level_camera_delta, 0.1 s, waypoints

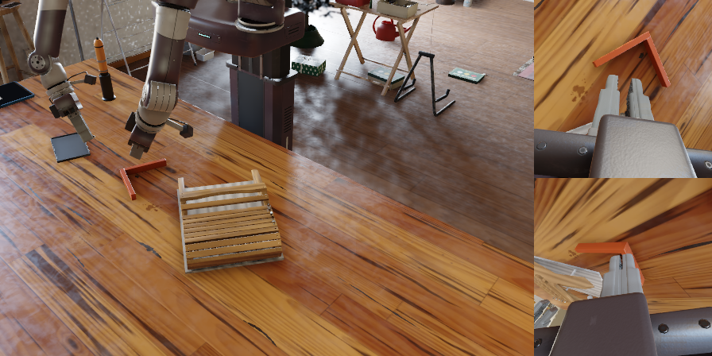R -493 715 1197, 42 86 -29, -22 41 88, 2. L -316 669 1056, -41 84 35, 21 -29 93, 13. Base. Camera 825, 0 58 81, 100 0 0

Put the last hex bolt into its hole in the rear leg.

R513487479516551472499 L446489532493530524504 B500499500
